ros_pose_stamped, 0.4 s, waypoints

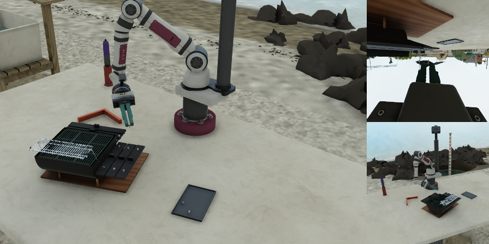R 315 -51 128, 53 79 -32, -81 58 7, 6. Camera 1178 902 839, -68 -55 -49, -64 77 1
pose: {position: {x: 0.3154, y: -0.0508, z: 0.1277}, orientation: {x: -0.353, y: 0.730, z: 0.293, w: 0.506}}
gripper: {position: 0.0061}

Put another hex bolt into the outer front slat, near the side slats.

pose: {position: {x: 0.3186, y: -0.0739, z: 0.1113}, orientation: {x: -0.308, y: 0.733, z: 0.236, w: 0.559}}
gripper: {position: 0.0036}
